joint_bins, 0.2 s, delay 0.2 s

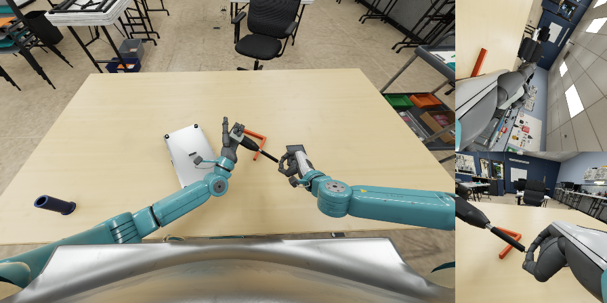R joints 41 64 -89 130 -23 -60 138, 402 -200 851, 36 48 -80, 89 -43 14, 0, tips 18 38 106, 19 51 108, 7 45 62. L joints 24 9 -62 82 66 39 107, 485 -61 990, 38 -48 79, -86 13 49, 0, tips 66 -94 80, 21 -39 76, 5 -37 73. Torso joints 327. Base. Head -1 58. Camera 131 -2 1368, 53 -1 -85, -2 -100 0

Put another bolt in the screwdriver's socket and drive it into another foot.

132 130 128 129 139 133 123 0 128 128 128 128 128 128 128 128 128 128 128 128 128 128 128 128 0 128 128 128 128 128 128 128 128 128 128 128 128 128 128 128
